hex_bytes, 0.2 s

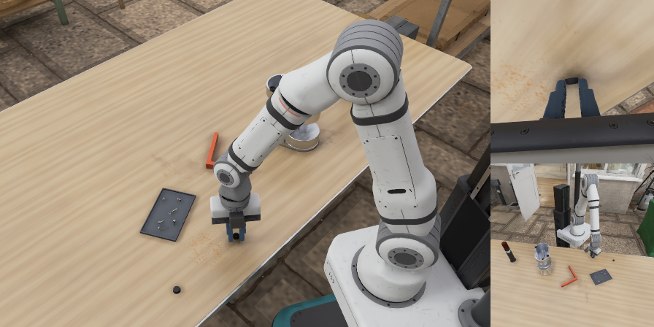R -14 894 580, 1 99 -11, 99 0 11, 16. Base. Camera 1679, 1 74 67, 100 -1 0

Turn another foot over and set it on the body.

7E87FB7FF8059C2801DF8800800800
